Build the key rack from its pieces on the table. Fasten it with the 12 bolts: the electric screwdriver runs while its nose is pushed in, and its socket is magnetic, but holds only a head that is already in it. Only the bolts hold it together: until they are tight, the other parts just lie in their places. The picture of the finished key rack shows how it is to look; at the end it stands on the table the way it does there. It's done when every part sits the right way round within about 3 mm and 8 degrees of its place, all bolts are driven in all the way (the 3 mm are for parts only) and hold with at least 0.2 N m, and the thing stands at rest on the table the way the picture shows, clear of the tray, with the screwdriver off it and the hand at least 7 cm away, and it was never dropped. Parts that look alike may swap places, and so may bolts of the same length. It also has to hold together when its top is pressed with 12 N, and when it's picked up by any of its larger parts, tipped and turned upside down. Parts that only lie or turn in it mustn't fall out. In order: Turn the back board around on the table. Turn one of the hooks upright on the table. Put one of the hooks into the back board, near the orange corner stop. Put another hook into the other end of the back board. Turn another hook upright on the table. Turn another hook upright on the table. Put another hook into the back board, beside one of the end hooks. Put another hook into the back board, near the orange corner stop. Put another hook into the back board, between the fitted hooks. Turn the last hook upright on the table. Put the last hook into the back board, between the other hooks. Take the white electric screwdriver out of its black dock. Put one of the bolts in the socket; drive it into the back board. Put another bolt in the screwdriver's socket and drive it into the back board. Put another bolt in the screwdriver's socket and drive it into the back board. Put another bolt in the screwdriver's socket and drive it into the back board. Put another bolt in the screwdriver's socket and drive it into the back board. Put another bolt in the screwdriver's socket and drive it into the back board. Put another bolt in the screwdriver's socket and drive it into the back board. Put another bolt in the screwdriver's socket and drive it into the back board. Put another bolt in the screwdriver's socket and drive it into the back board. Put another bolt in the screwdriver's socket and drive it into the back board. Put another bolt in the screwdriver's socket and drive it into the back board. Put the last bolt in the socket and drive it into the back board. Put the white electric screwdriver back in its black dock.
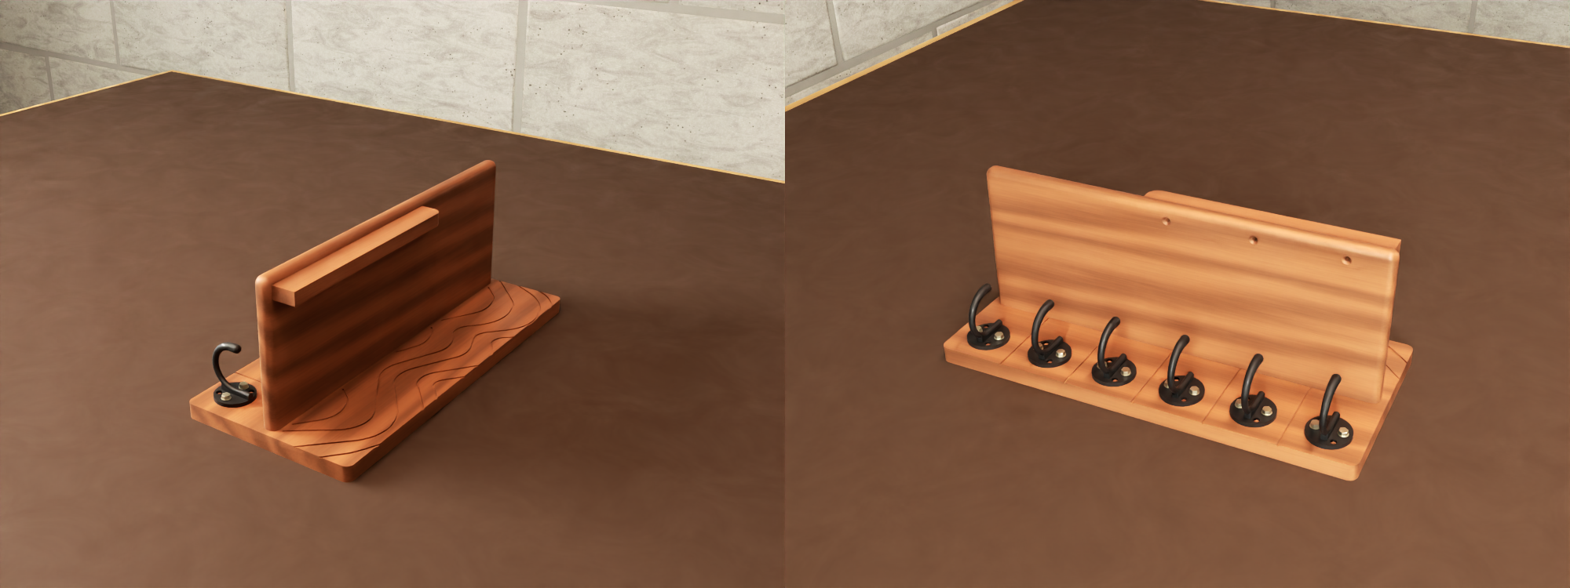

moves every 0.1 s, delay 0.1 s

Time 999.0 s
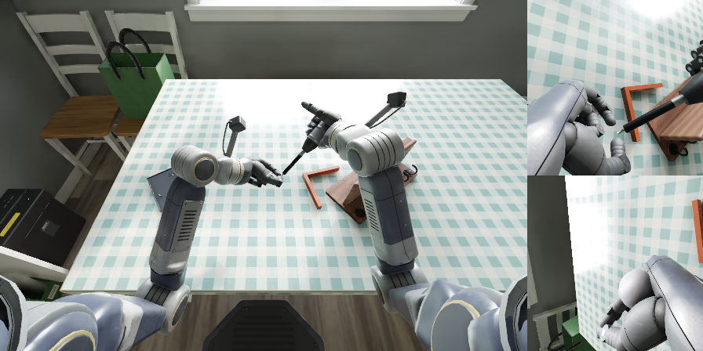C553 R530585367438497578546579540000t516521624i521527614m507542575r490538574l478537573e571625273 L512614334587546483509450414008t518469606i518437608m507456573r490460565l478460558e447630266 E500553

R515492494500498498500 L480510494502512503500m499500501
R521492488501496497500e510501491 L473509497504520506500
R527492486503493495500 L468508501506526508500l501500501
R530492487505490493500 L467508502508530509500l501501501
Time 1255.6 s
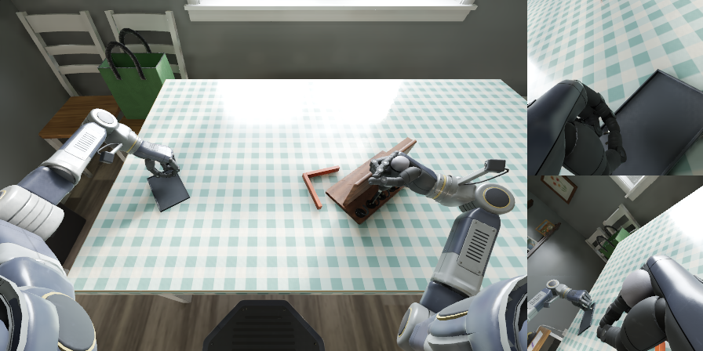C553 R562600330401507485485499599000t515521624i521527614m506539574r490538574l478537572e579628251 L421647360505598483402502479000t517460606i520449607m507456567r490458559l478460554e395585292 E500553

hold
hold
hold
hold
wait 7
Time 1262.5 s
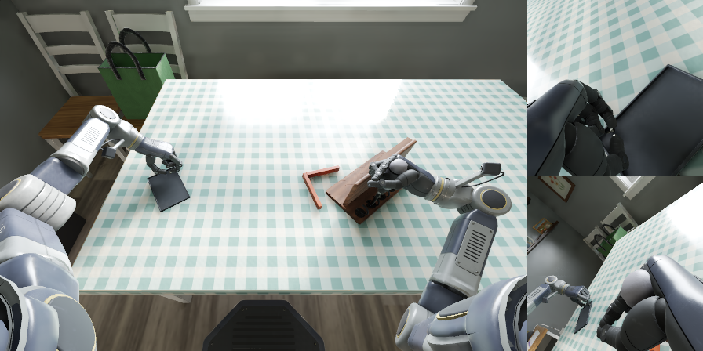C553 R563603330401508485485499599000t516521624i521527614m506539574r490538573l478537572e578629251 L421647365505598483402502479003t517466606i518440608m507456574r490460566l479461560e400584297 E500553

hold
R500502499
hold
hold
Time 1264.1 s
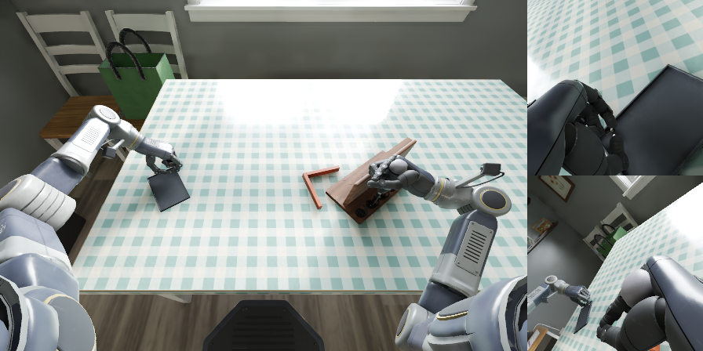C553 R563603330401508485485499599000t516521624i521527614m506539574r490538573l478537572e578629251 L421647365505598483402502479003t517466606i518440608m507456574r490460566l479461560e400584297 E500553

hold
hold
hold
hold
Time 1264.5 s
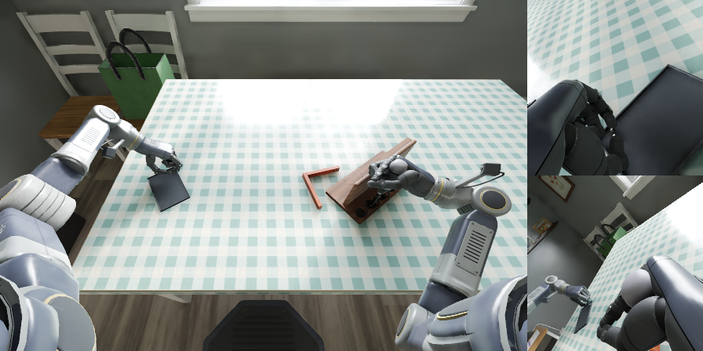C553 R563603330401508485485499599000t516521624i521527614m506539574r490538573l478537572e578629251 L421647365505598483402502479003t517466606i518440608m507456574r490460566l479461560e400584297 E500553

hold
hold
hold
R500501500 L500497499
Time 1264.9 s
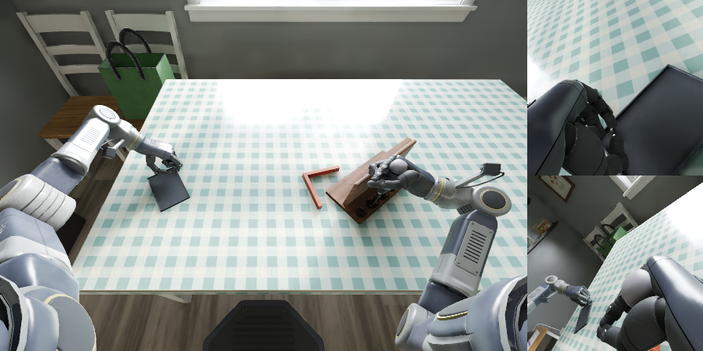C553 R563603330401508485485499599000t516521624i521527614m506539574r490538573l478537572e578629251 L421647365505598483402502479003t517466606i518440608m507456574r490460566l479461560e400584297 E500553

R500499500 L500489499
R500497500 L500481500501498499500
R501497500 L503476503501491496500
R500496499 L505482505502485494500e486501485
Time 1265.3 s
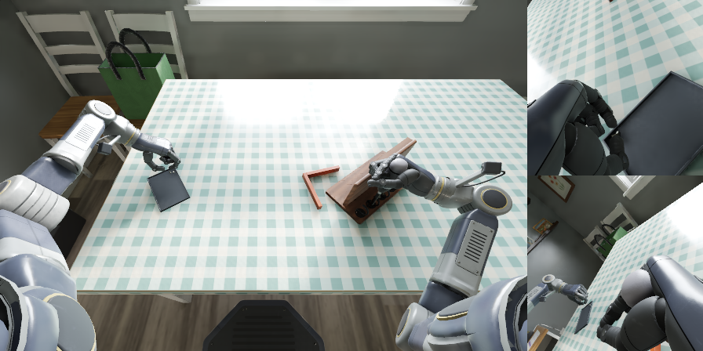C553 R563603330401508485485499599000t516521624i521527614m506539574r490538574l478537572e578628251 L421641365507598484403503476003t517466606i518440608m507456574r490460566l479461560e398583296 E500553

L505502505502484494500
L504519504502486495500
L503523503502492497500
L500518501
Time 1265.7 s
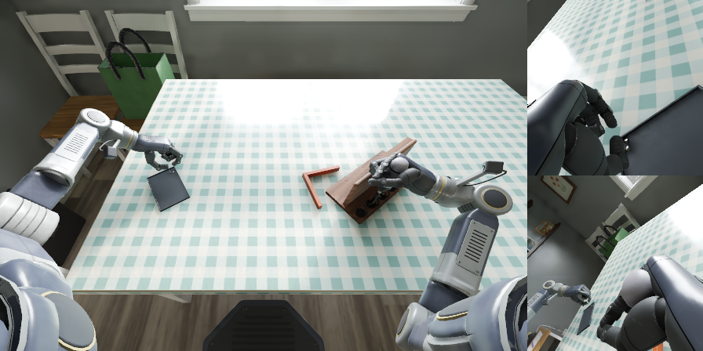C553 R563602330401506485485499599000t516521624i521527614m506539574r490538574l478537572e578628251 L424643368518598489411511456003t517466606i518440608m507456574r490460566l479461560e394586290 E500553

L500509500
L500502499500500500500
hold
hold
hold
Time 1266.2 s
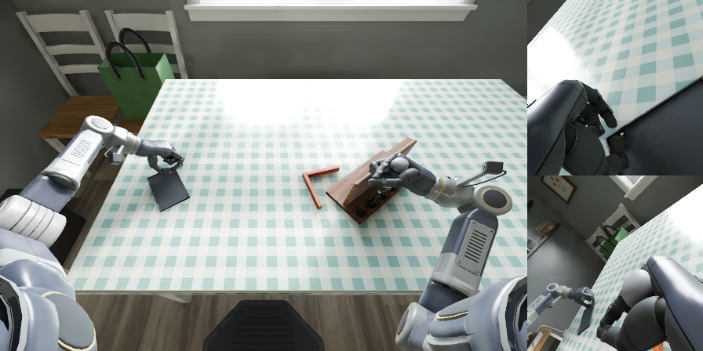C553 R563602330401506485485499599000t516521624i521527614m506539574r490538574l478537572e578628251 L423647368518598489411512455003t517466606i518440608m507456574r490460566l479461560e395589289 E500553

hold
hold
hold
hold
hold
hold
hold
hold
hold
hold
hold
hold
hold
hold
Ri503486487
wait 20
R501499499 L500500498
L500502498500499500500
R502500499 L500504499
R502501498 L500505499500499500500
R501501499 L500505499
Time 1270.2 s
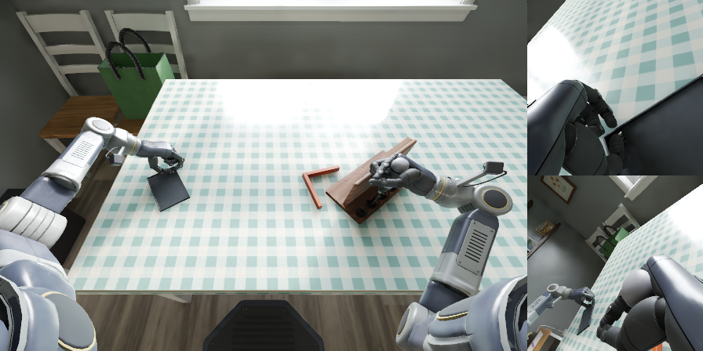C553 R563602330401506485485499599000t516521624i521527614m506539574r490538574l478537572e578628251 L423648368519598489412512454002t518465605i518440608m507456574r490460566l479461560e395589289 E500553

R497501501 L500504499t500501501
R496501501 L500503499
R497501500
R500500498
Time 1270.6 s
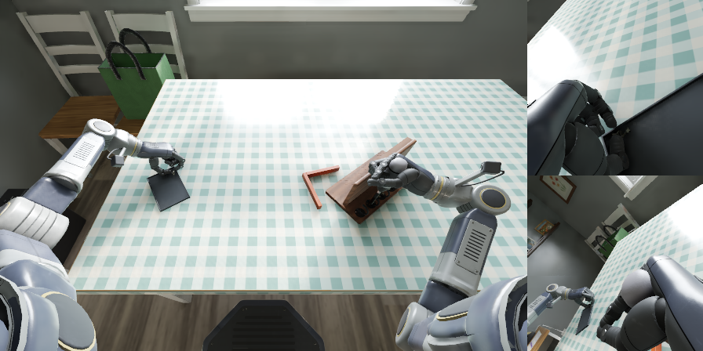C553 R563603331401507485485499599000t516521624i521527614m506539574r490538573l478537572e578628251 L424649368519598490412512454003t517466606i519440607m507456574r490460566l479461560e396590290 E500553

R502501496 Li499499501
R503501496
R501500497
R499500500 Li499499502
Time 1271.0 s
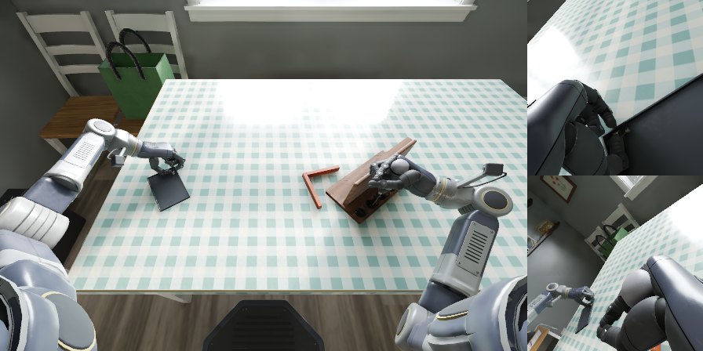C553 R563603330401507485485498599000t516521624i521527614m506539574r490538574l478537572e578629251 L424649368519598490412512454003t517466606i518440607m507456574r490460566l479461560e396590290 E500553

R497500503
R497500503 Lt500501501
R500500502
R503500500
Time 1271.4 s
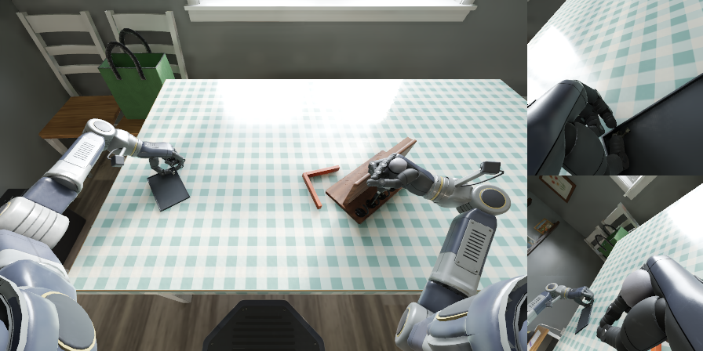C553 R562603330401507485485499599000t516521624i521527614m506539574r490538574l478537572e578629251 L424649368519598490412512454003t517466606i518440607m507456574r490460566l479461560e396590290 E500553

R504499497 Li499498503
hold
R499499499
R498500500
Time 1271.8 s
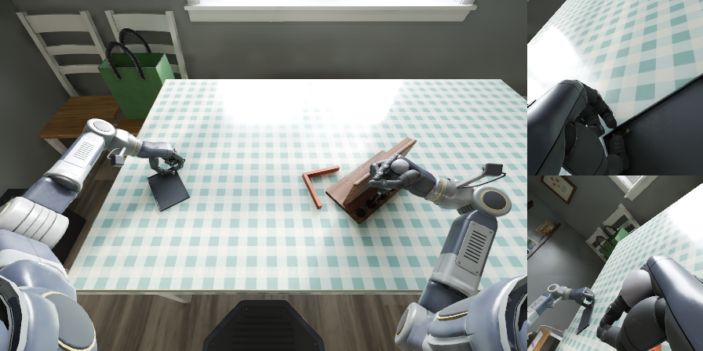C553 R563603330401506485485498599000t516521624i521527614m506539574r490538574l478537572e578629251 L424649368519598490412512454003t517466606i518441607m507456574r490460566l479461560e396590290 E500553

Li499497503
R499500499
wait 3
Li499496503
hold
hold
Lt500499500
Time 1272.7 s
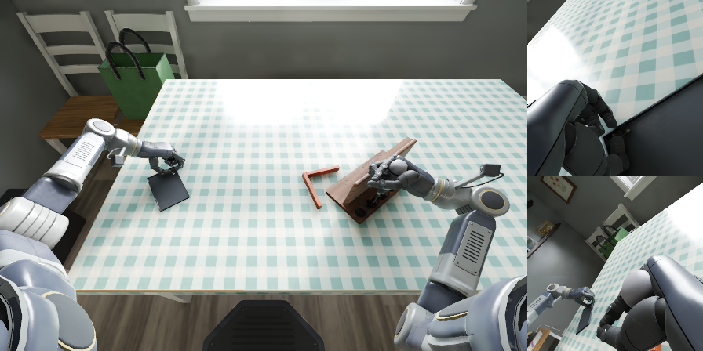C553 R563603330401506485485498599000t516521624i521527614m506539574r490538574l478537572e577629251 L423649368519598490412512454003t517467607i518441608m507456574r490460566l479461560e396590290 E500553

hold
hold
Li499496503
Lt500501500
hold
hold
Li499495503
hold
hold
hold
hold
hold
Li498496503
hold
hold
hold
Li498495504
Lt500499500
hold
hold
hold
hold
Lt500501500
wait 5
L500499499
L501493499
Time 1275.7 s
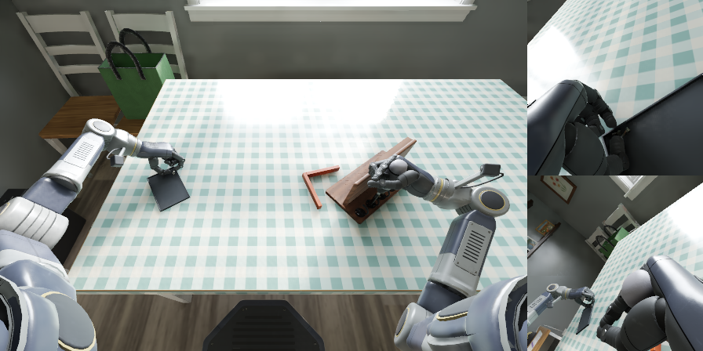C553 R563603330401506485485498599000t516521624i521527614m506539574r490538574l478537572e577629251 L423649368519598490412512454004t517467606i518440608m507456574r490460566l479461560e396590290 E500553

L501480500i499499501
L499466500i501504497e491485499
L499459498
L501457497
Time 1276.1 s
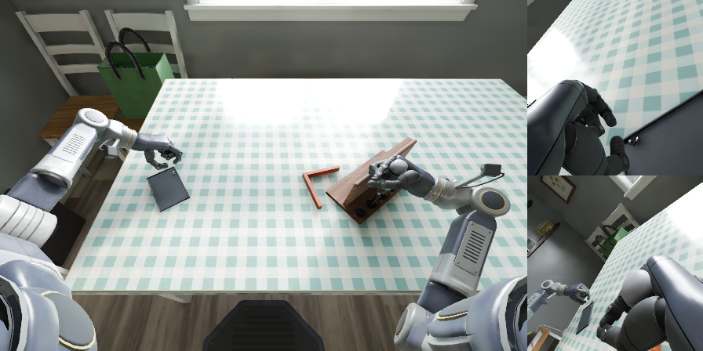C553 R563603330401506485485499599000t516521624i521527614m506539574r490538574l478537572e577629250 L423638368518598490412512454005t518467606i518438609m507456574r490460566l479461560e393587288 E500553

L501457497e492482499
L500458499i500501499
L500467499
L501479499
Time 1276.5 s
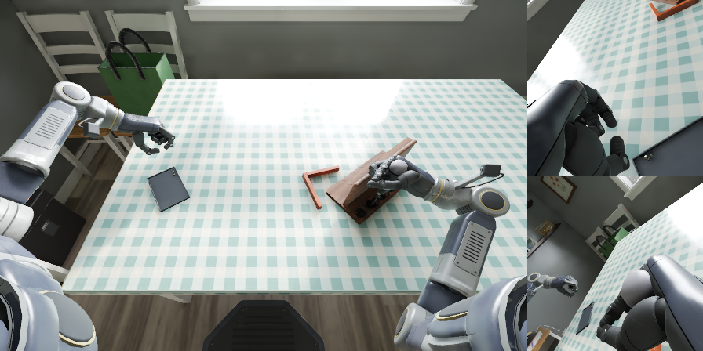C553 R563604330401506485485499599000t516521624i521527614m506539574r490538574l478537572e577629251 L423621368518598490412512454004t518467606i518439608m507456574r490460566l479461560e389579287 E500553

L501489499
hold
L500499499
hold
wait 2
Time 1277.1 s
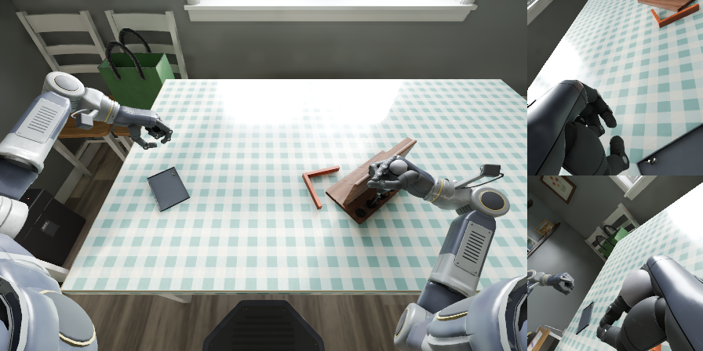C553 R563604330401506485485499599000t516521624i521527614m506539574r490538574l478537572e577629251 L424617368519598489412512454004t517467606i518440608m507456574r490460566l479461560e389577288 E500553

hold
L501502496499499500500
L503506492497498501500
L505511487495496503500e499512493
L507515483493493504500e501521490
L508516481492490504500e502527486
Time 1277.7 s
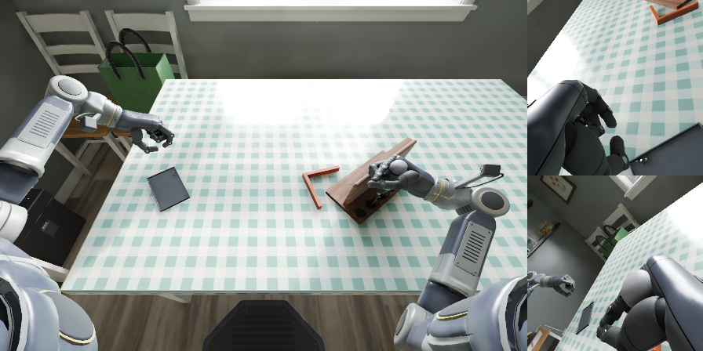C553 R563604330401506485485499599000t516521624i521527614m506539574r490538574l478537572e577629251 L425619365517598486413508451004t517467606i518440608m507456574r490460566l479461560e388579286 E500553

L507515480493487505500e504530483
L506512481495483506500e506532480
L504507484497479506500e508533478
L501503487499476505500e511533478
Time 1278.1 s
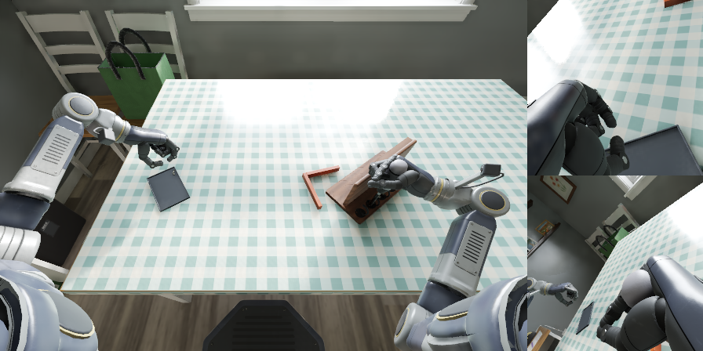C553 R563603330401506485485499599000t516521624i521527614m506539574r490538574l478537572e577629250 L427626357514597479422497437004t517467606i518440608m507456574r490460566l479461560e389592278 E500553

L497497490502474504500e513531478
L493492492504473503500e514528480
L491489493505474501500e514524482
L490488494505477500500e513519485
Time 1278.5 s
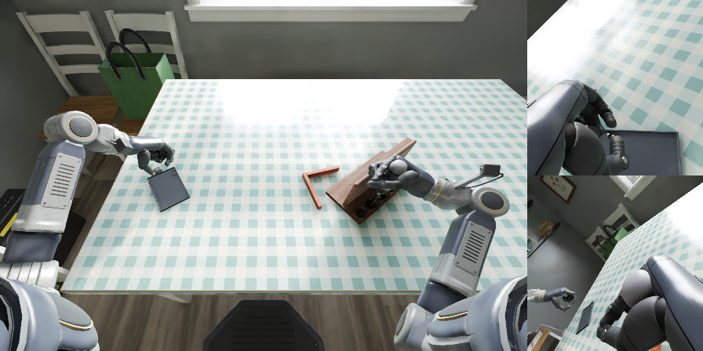C553 R563604330401506485485499599000t516521624i521527614m506539574r490538574l478537572e577629251 L427626352515598486455494411004t517467606i518440608m507456574r490460566l479461560e395606268 E500553

L490489496505481500500
L492492497504486500500
L496495497502493500500e505506497
hold
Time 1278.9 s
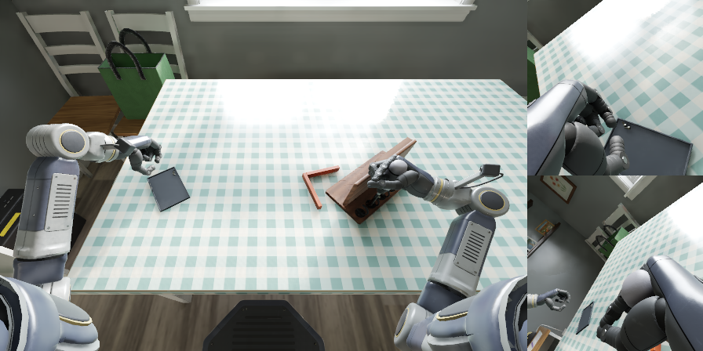C553 R563604330401506485485499599000t516521624i521527614m506539574r490538574l478537572e577629251 L423622351517598498482501402004t517467606i518440608m507456574r490460566l479461560e399613262 E500553

L500500499500500500500
hold
L500499499
hold
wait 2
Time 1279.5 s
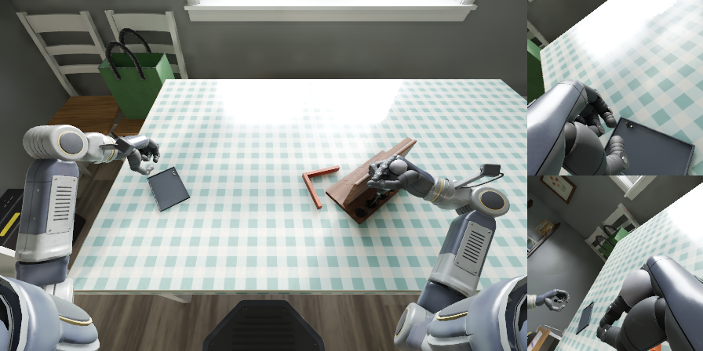C553 R563604330401506485485499599000t516521624i521527614m506539574r490538574l478537572e577629251 L422621351517598499486502401004t517467606i518440608m507456574r490460566l479461560e400614262 E500553

hold
hold
hold
hold
hold
hold
hold
hold
hold
hold
hold
hold
Ri503486488
hold
hold
Ri503485487
hold
Rt508526493
Ri504484486
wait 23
L500501500
R500500499 L501505503500501500500
R501502499 L503511507500505500500t500496500i501505500
R501503500 L505518512500514500500
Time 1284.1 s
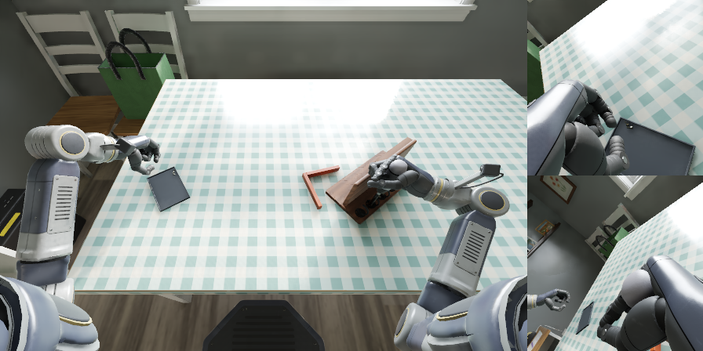C553 R563604330401506485485499599000t515522624i521527614m506539574r490538574l478537572e577629251 L423622352517598499485502401004t517467606i518440608m507456574r490460566l479461560e400614262 E500553

R500504500 L507524517500522500500i500505500
R500505501 L508527518500527500500t500498500i500505500
R500505501 L508528516500529500500t500498500i500505500
R501504500 L506530513501525500500t500498500
